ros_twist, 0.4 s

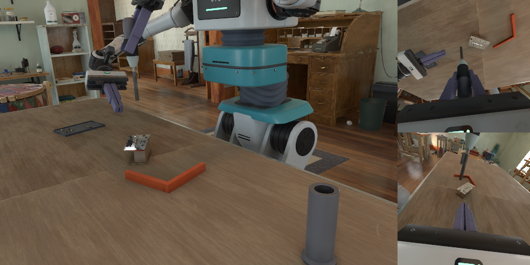R 450 -118 99, 15 87 -48, 99 -9 13, 2. L 442 -19 277, 49 -8 -87, 15 99 0, 34. Base. Camera 829 835 323, -55 -78 -30, -81 59 -5

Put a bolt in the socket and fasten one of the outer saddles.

right_twist: {linear: {x: -0.045, y: 0.165, z: 0.003}, angular: {x: 0.68, y: 0.18, z: -0.11}}
right_gripper: {position: 0.000}
left_twist: {linear: {x: 0.000, y: 0.000, z: 0.000}, angular: {x: 0.00, y: 0.00, z: 0.00}}
left_gripper: {position: 0.000}
cmd_vel: {linear: {x: 0.000, y: 0.000}, angular: {z: 0.000}}
